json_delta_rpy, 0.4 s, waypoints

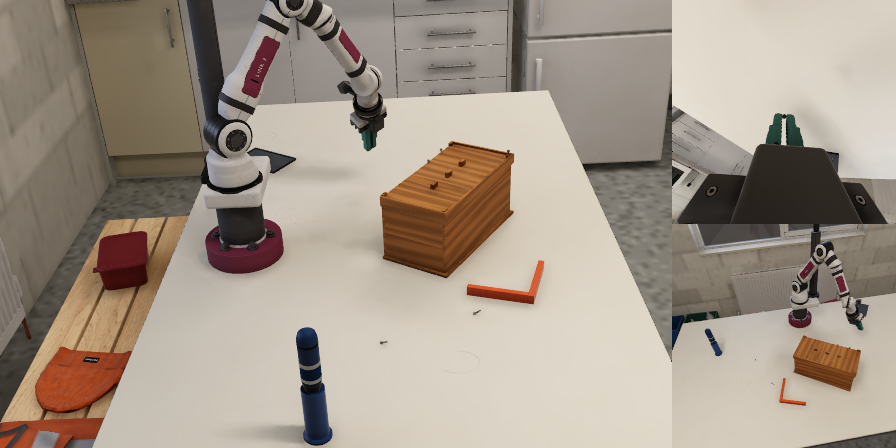R 277 314 110, -3 51 -86, -79 -54 -29, 6. Camera 363 -1603 975, -8 87 -49, 100 5 -8

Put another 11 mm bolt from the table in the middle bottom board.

{"arm": {"position": {"x": 55.5, "y": -129.4, "z": 58.9}, "rotation": {"roll": -19.4, "pitch": -11.3, "yaw": -0.9}, "grip": 0.00}}
